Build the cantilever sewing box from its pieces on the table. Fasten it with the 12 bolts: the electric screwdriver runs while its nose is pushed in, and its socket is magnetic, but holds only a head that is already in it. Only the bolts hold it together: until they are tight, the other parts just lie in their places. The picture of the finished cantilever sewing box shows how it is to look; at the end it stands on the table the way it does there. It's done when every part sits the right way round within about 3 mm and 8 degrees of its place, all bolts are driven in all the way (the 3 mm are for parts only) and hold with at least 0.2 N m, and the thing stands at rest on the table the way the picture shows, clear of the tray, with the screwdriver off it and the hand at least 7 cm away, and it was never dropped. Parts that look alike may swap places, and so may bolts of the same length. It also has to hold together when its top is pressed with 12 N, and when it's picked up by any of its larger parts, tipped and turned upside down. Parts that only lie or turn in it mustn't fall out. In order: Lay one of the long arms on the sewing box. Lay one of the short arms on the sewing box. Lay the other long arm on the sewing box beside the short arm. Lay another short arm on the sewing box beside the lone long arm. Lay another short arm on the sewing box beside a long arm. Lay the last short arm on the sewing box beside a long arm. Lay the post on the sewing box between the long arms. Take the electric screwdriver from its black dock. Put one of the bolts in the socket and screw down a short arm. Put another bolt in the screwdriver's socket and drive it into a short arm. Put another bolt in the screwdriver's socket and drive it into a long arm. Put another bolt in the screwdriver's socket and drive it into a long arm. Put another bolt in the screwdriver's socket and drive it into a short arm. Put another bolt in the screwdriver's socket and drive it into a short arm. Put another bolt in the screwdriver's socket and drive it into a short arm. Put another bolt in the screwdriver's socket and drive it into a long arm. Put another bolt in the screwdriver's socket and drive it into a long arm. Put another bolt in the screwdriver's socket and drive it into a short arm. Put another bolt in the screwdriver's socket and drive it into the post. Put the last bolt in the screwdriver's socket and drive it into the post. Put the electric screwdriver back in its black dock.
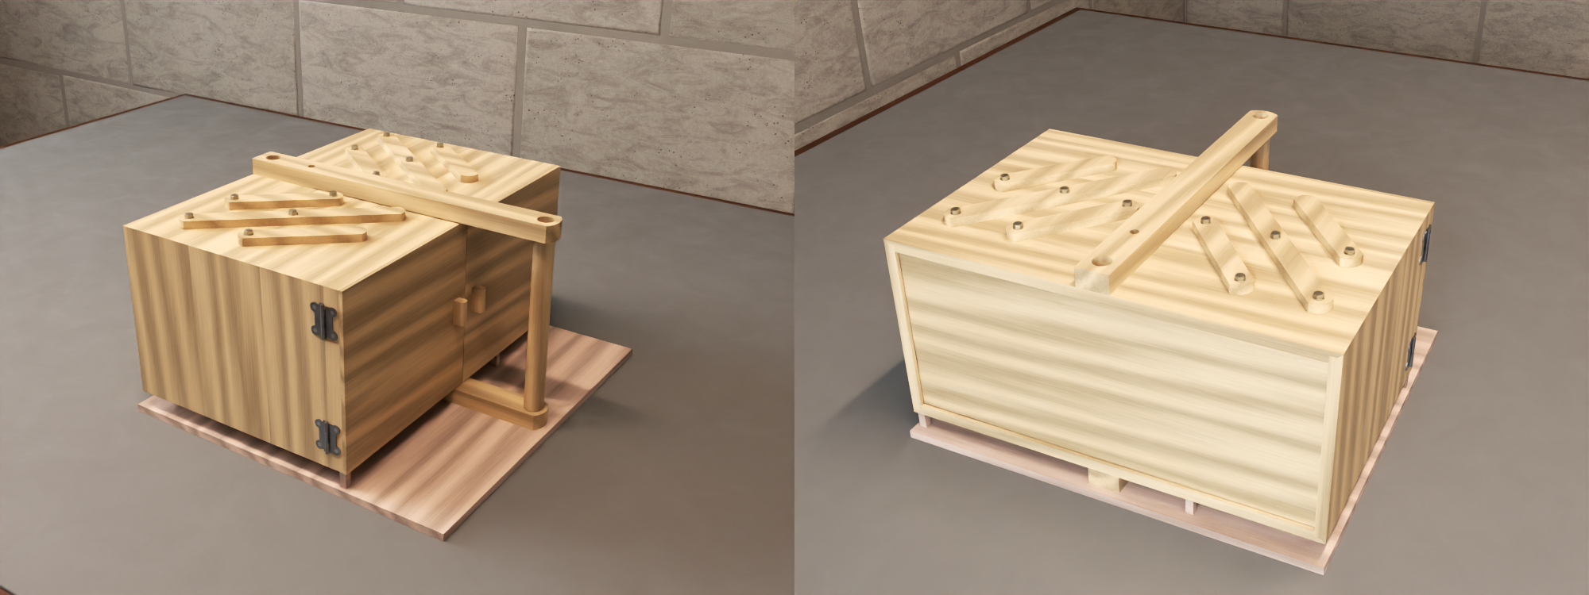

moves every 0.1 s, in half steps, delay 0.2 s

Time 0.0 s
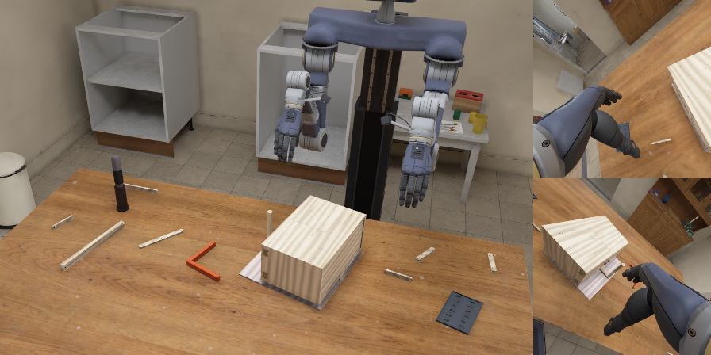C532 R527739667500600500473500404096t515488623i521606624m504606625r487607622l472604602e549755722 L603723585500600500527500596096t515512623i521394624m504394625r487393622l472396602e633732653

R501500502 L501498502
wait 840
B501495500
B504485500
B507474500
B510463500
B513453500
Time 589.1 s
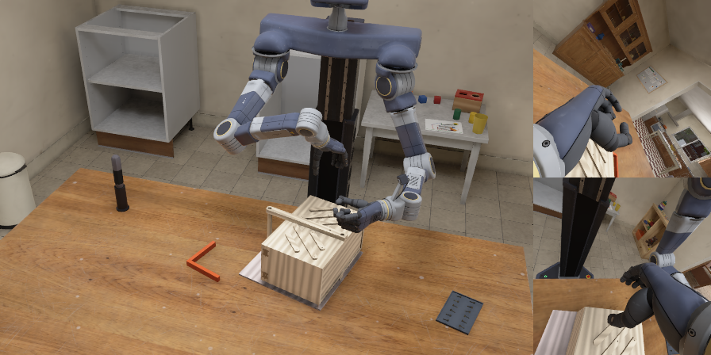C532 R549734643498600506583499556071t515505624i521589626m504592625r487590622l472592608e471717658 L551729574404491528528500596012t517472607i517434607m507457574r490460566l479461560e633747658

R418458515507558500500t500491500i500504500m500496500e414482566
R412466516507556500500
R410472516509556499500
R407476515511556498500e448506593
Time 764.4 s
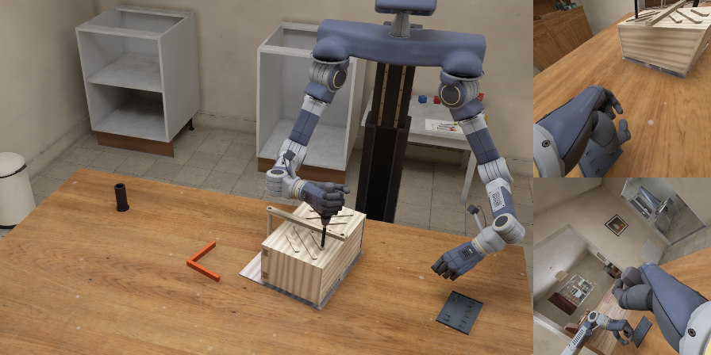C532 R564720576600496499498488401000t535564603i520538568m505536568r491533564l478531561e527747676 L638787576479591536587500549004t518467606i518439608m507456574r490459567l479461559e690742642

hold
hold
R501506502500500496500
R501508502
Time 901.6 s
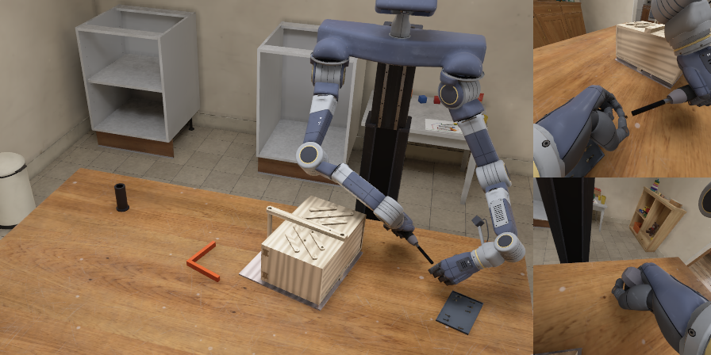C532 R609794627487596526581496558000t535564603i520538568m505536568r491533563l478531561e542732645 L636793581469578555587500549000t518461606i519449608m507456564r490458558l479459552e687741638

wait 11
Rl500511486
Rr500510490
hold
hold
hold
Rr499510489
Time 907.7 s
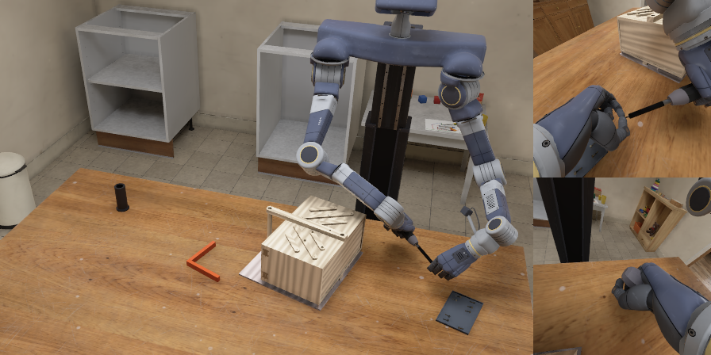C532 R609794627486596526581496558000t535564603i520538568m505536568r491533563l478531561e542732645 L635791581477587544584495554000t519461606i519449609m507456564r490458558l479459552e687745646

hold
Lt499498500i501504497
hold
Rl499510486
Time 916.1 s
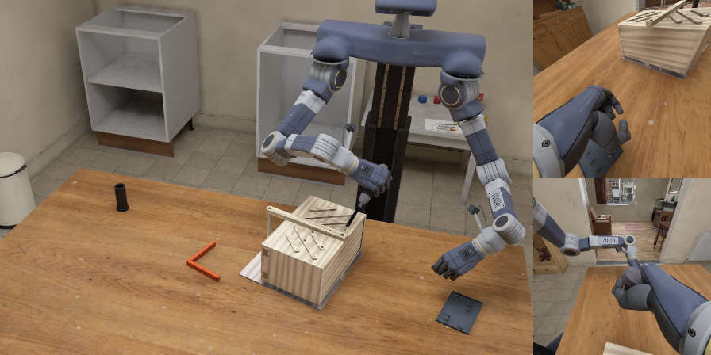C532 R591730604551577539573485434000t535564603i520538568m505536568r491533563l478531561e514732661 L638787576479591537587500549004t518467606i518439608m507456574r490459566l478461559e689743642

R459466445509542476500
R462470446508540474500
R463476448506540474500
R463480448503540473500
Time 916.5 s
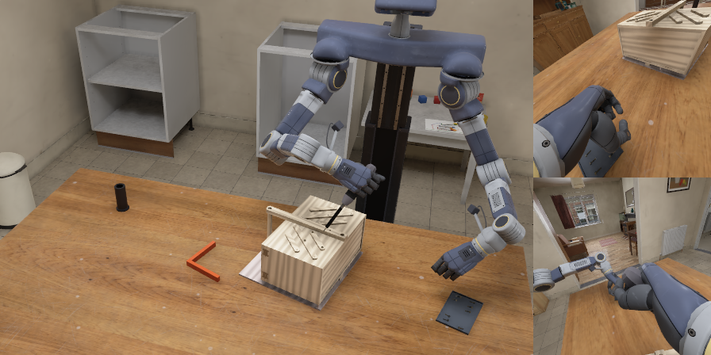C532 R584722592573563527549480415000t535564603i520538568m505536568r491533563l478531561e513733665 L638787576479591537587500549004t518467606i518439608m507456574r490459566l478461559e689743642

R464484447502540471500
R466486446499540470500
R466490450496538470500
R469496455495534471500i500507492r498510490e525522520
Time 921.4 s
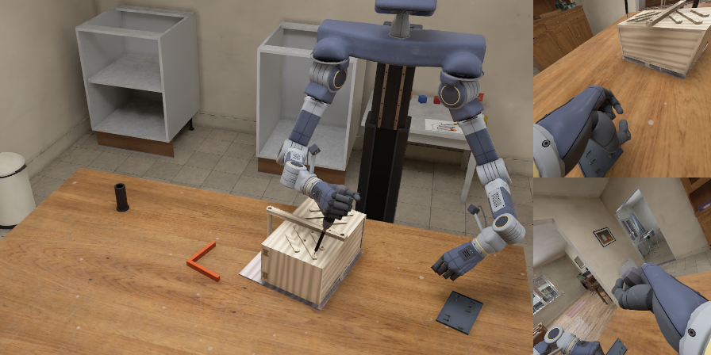C532 R569721565595519474479473406000t535564603i520538568m505536568r491533563l478531561e527747676 L638787576479591537587500549004t518467606i518439608m507456574r490459566l478461559e689742642

hold
Rl499510486
hold
hold
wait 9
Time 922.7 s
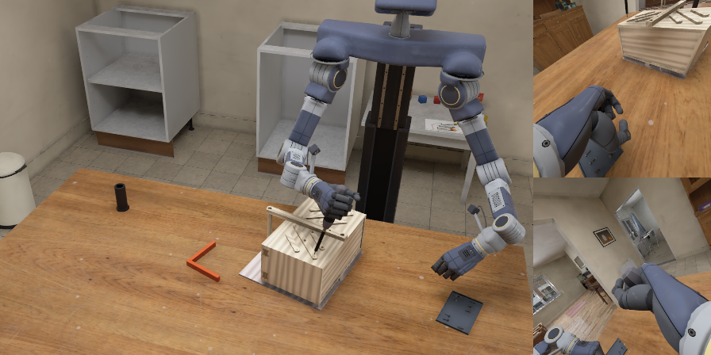C532 R569721565595519474479473406000t535564603i520538568m505536568r491533563l478531561e527747676 L638787576479591537587500549004t518467606i518439608m507456574r490459566l478461559e689742642

hold
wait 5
Rl500511486
hold
hold
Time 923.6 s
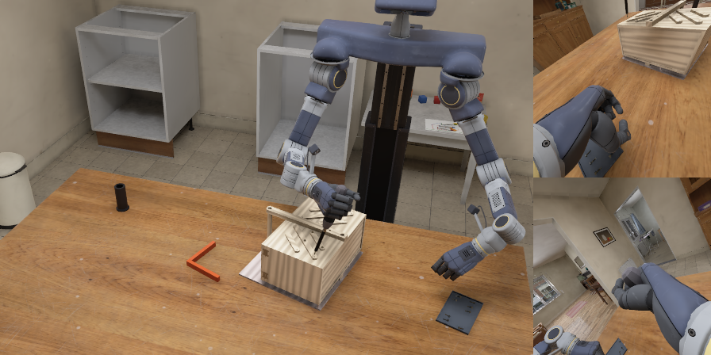C532 R569721565595519474479473406000t535564603i520538568m505536568r491533563l478531561e527747676 L638787576479591537587500549004t518467606i518439608m507456574r490459566l478461559e689742642

R500502504
R500504504
R500506504498500501500
R500504504
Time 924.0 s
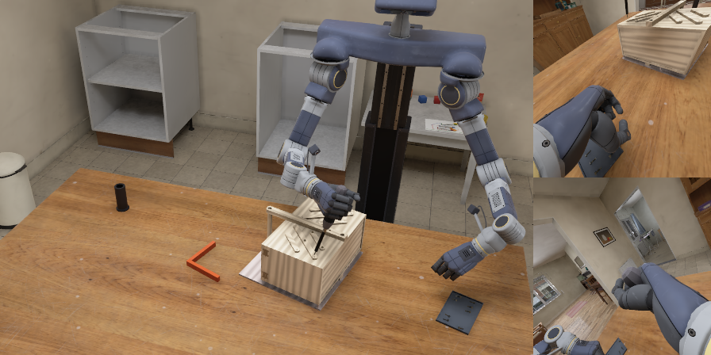C532 R569721565595519474479473406000t535564603i520538568m505536568r491533563l478531561e527747676 L638787576479591537587500549004t518467606i518439608m507456574r490459566l478461559e689742642

R500504504
R499502503
R499502503
R501500502r499510490
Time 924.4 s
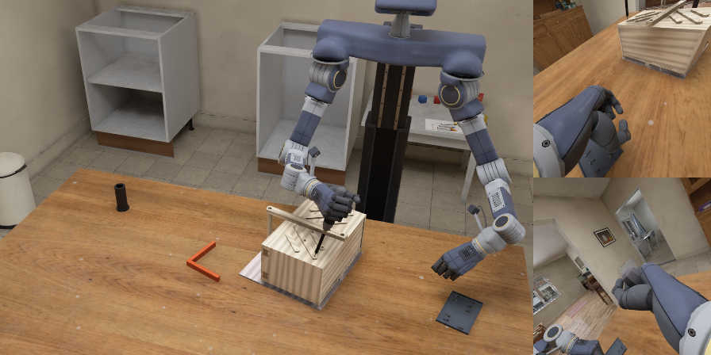C532 R569723565595518474479473406000t535564603i520538568m505536568r491533563l478531561e528748677 L638787576479591537587500549004t518467606i518439608m507456574r490459566l478461559e689742642

R502500503
R504498502
R505498504
R502496503
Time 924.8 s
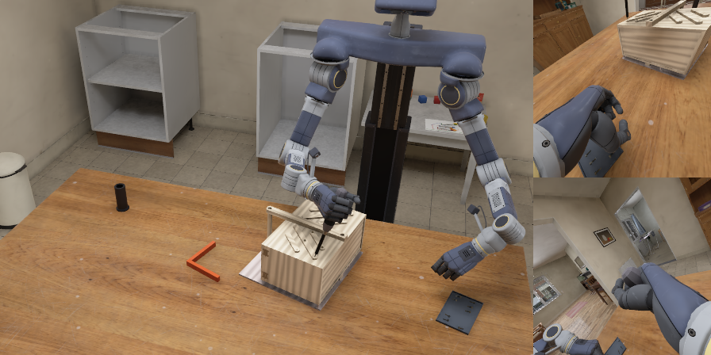C532 R570724565595518474479473406000t535564603i520538568m505536568r491533563l478531561e529748677 L638787576479591537587500549004t518467606i518439608m507456574r490459566l478461559e689742642

R494494501502500496500
R485490497503500489500
R476488495504500486500
R473488493505502485500l499510486
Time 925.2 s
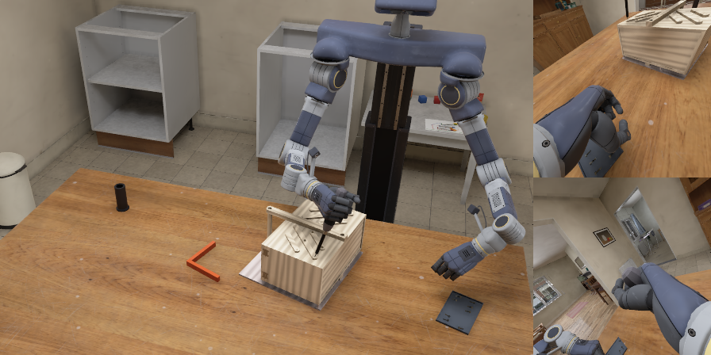C532 R568722565595515474478474406000t535564603i520538568m505536568r491533563l478531561e529748677 L638787576479591537587500549004t518467606i518439608m507456574r490459566l478461559e689742642

R473488493506502483500
R473488493506500483500
R474488494504500484500
R474488494505502485500
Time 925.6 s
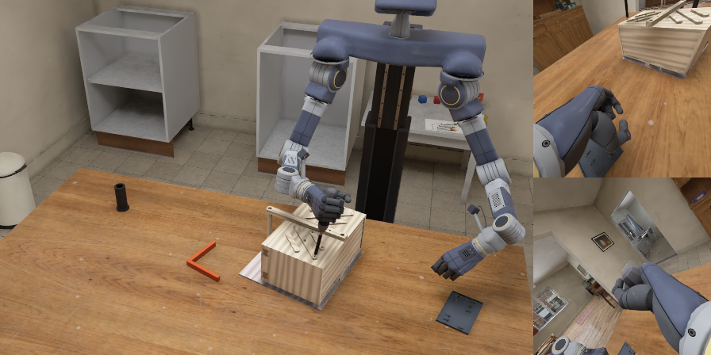C532 R562720563596504474475482405000t535564603i520538568m505536568r491533563l478531561e528747675 L638787576479591537587500549004t518467606i518439608m507456574r490459566l478461559e689742642

R478488494505502488500
R484490496503502489500
R490494499
hold
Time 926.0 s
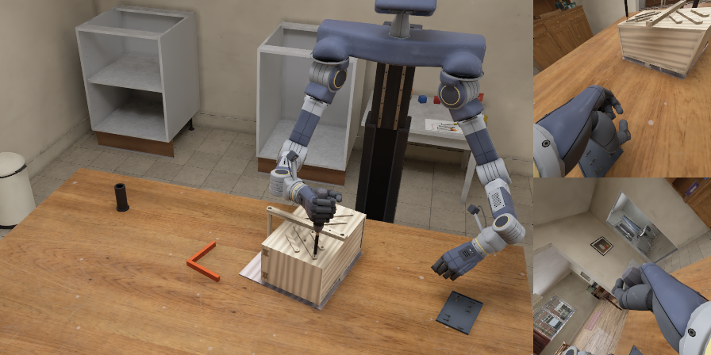C532 R557718561596495473473487405000t535564603i520538568m505536568r491533563l478531561e527746674 L638787576479591537587500549004t518467606i518439608m507456574r490459566l478461559e689743642

hold
hold
hold
hold
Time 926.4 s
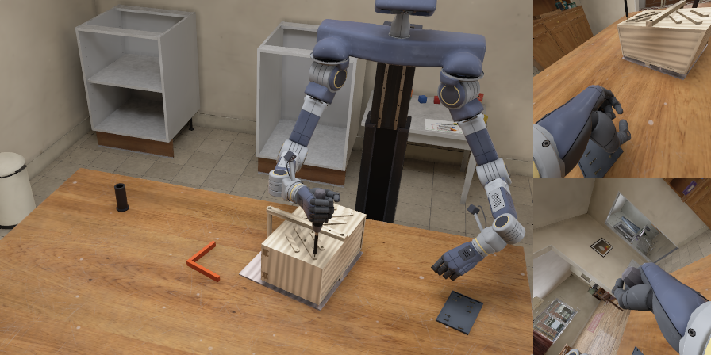C532 R556717561596494472472488405000t535564603i520538568m505536568r491533563l478531561e527746674 L638787576479591537587500549004t518467606i518439608m507456574r490459566l478461559e689743642

Rr498510490
hold
hold
hold
hold
hold
hold
hold
Rr499510490
Rl500511486
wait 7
Rr499511490
hold
hold
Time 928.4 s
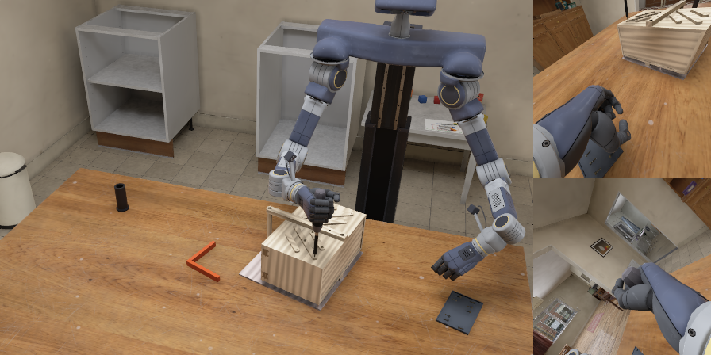C532 R556717561596494472472488405000t535564603i520538568m505536568r491533563l478531561e527746674 L638787576479591537587500549004t518467606i518439608m507456574r490459566l478461559e689743642

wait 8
Rl499510487
hold
hold
R501500502
hold
R502500503
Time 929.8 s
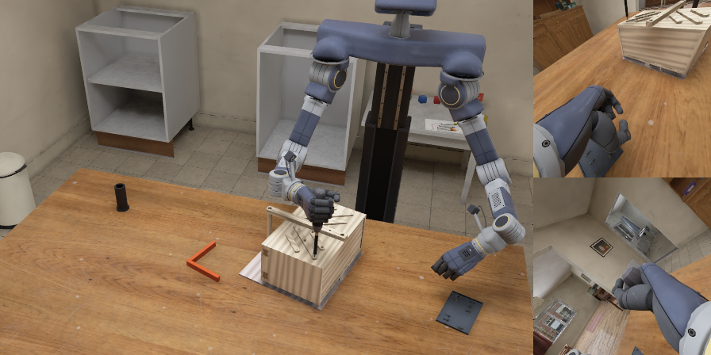C532 R556717561596494472472488405000t535564603i520538568m505536568r491533563l478531561e527746674 L638787576479591537587500549004t518467606i518439608m507456574r490459566l478461559e689742642

R502502503
R502502503
R502502503
R502502503
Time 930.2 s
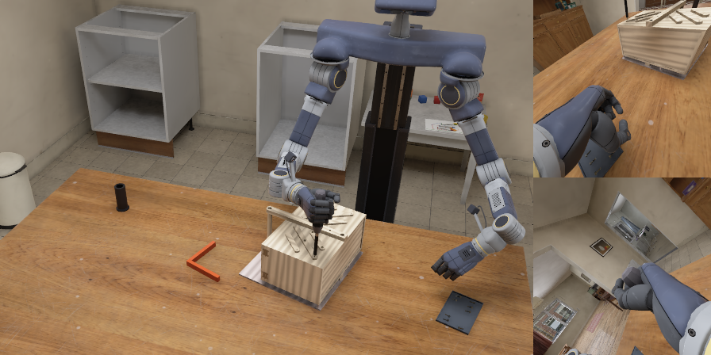C532 R556718561596494472472488405000t535564603i520538568m505536568r491533563l478531561e527746674 L638787576479591537587500549004t518467606i518439608m507456574r490459566l478461559e689742642

R504504502
R504506502l500510486
R503508501
R503510501
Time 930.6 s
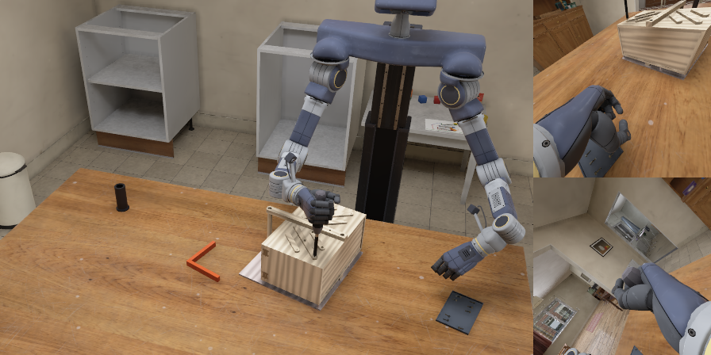C532 R557719561596495472472487405000t535564603i520538568m505537568r491533563l478531561e528746674 L638787576479591537587500549004t518467606i518439608m507456574r490459566l478461559e689742642

R503508501
R503508501
Rm500507492
hold
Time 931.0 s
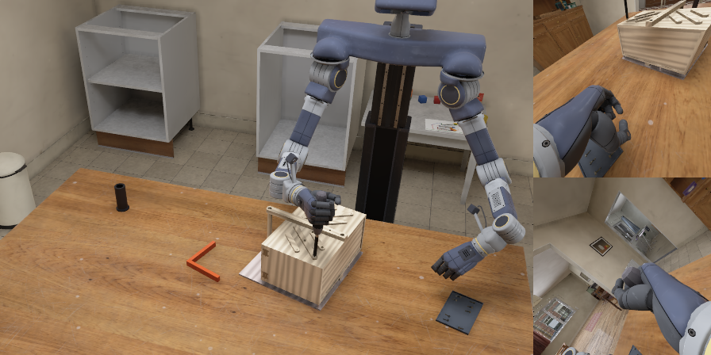C532 R557720561596496472472487405000t535564603i520538568m505537568r491533563l478531561e528746674 L638787576479591537587500549004t518467606i518439608m507456574r490459566l478461559e689742642

hold
R501506502
hold
R501508502
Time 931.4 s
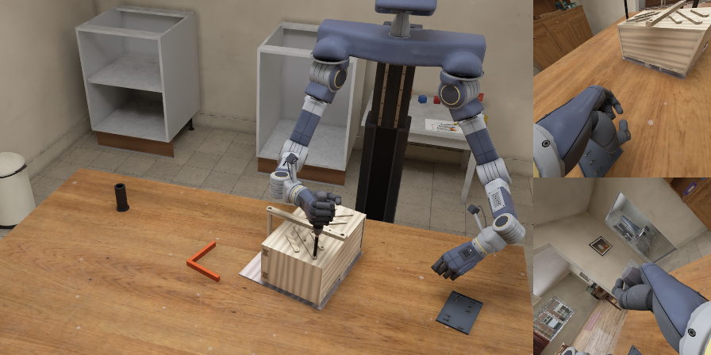C532 R557720561596496472472487405000t535564603i520538568m506536568r491533563l478531561e528746674 L638787576479591537587500549004t518467606i518439608m507456574r490459566l478461559e689742642

hold
hold
Rr499510490l499510486
hold
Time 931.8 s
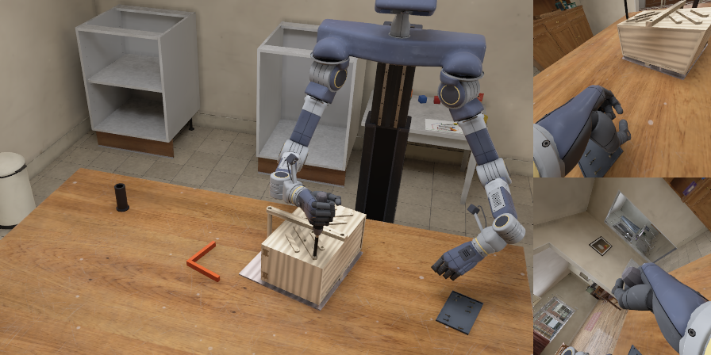C532 R557720561596496472472487405000t535564603i520538568m506536568r491533563l478531561e528746674 L638787576479591537587500549004t518467606i518439608m507456574r490459566l478461559e689742642

R501508502
hold
hold
R501508502
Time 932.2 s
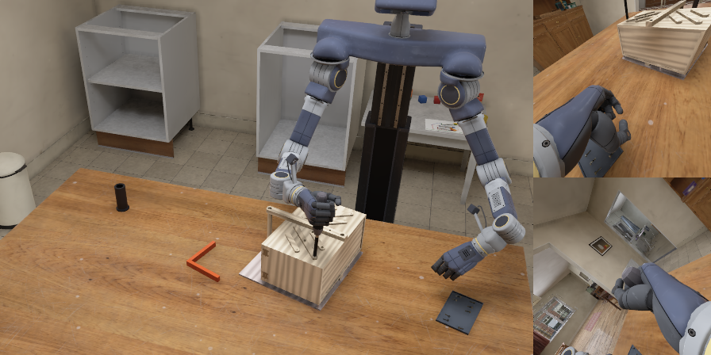C532 R557720561596496472472487405000t535564603i520538568m506536568r491533563l478531561e528746674 L638787576479591537587500549004t518467606i518439608m507456574r490459566l478461559e689742642

hold
hold
R501508502
hold
